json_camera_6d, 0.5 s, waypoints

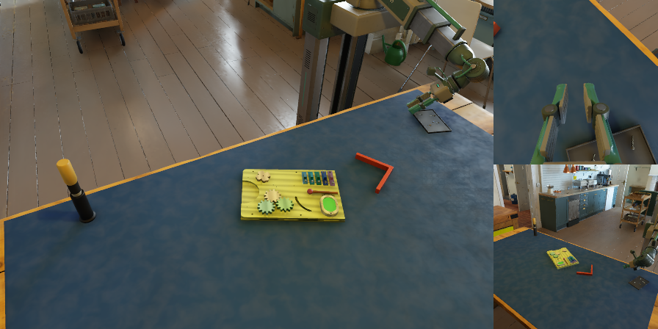R 621 -214 1376, -69 46 55, 13 -67 73, 21. Base. Camera 872, 0 -74 -67
{"arm": {"position": [0.621, -0.214, 1.376], "rotation": [-0.708, -0.581, -0.401, 0.134, -0.668, 0.732], "gripper": 0.021}, "base": [0.000, 0.000, 0.000]}

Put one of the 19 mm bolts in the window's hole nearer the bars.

{"arm": {"position": [0.621, -0.213, 1.376], "rotation": [-0.708, -0.581, -0.401, 0.134, -0.669, 0.731], "gripper": 0.021}, "base": [0.000, 0.103, -0.002]}
